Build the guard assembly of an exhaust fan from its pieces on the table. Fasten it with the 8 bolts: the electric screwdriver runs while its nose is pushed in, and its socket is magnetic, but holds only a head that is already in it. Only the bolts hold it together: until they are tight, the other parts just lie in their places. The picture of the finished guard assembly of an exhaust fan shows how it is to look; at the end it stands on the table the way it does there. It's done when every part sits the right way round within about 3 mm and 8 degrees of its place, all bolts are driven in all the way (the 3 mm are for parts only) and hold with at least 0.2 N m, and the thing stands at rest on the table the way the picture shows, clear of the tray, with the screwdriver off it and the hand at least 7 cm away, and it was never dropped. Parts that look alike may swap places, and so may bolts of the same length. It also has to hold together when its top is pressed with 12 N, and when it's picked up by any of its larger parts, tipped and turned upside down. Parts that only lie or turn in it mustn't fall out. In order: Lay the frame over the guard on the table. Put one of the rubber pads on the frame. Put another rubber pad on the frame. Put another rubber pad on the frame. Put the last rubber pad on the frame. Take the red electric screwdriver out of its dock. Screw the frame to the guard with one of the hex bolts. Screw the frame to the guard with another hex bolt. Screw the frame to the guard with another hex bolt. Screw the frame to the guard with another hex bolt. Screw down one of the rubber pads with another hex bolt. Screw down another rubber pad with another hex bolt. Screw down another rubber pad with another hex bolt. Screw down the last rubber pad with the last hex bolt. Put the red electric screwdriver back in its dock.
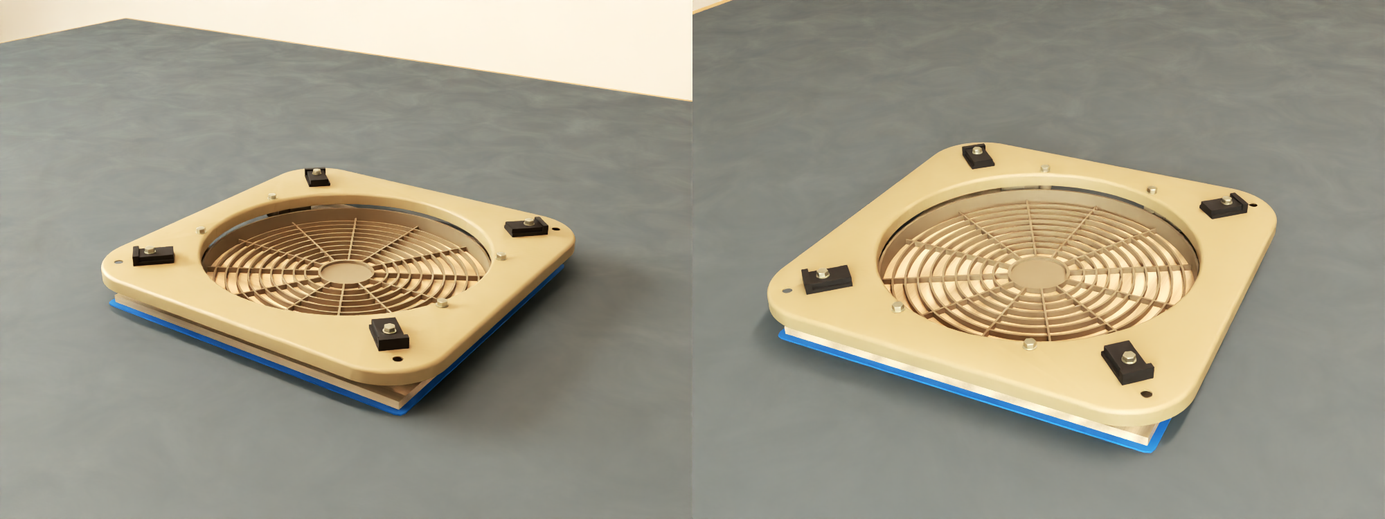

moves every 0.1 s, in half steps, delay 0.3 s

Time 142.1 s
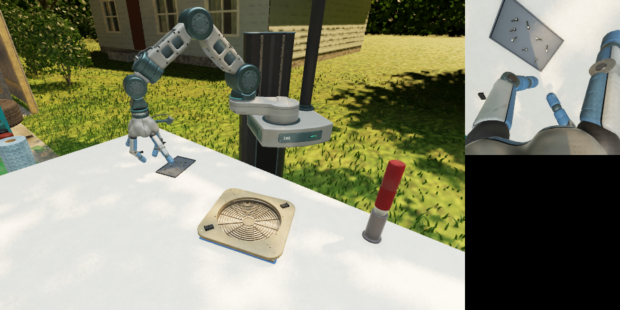C527 R416612460501600502438502422030t500476658i624500638m500525658r376500638e465502484

R458502588499530502500
R458504587499530502500
R460506588501530503500
R458504588501532503500
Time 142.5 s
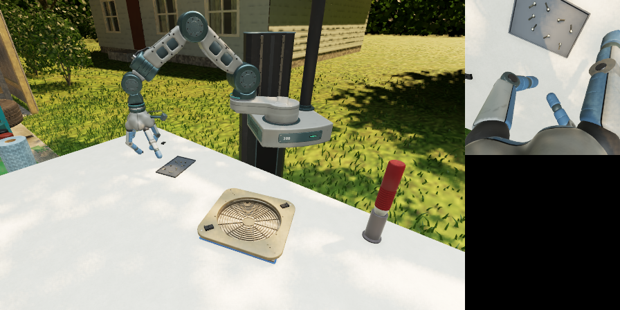C527 R407613478501600501422502438030t500476658i624500638m500525658r376500638e461505494

R459504582499530502500
R461506574500526500500
R470514561500520500500
R481522540499514502500
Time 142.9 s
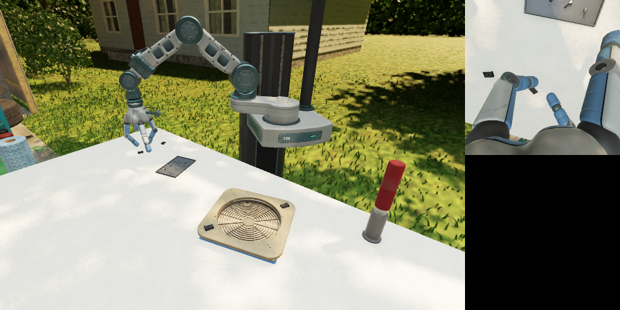C527 R398614496500600501410500456030t500476658i624500638m500525658r376500638e456509503

R489520521499508502500
R494510508
hold
R500500500502500501500
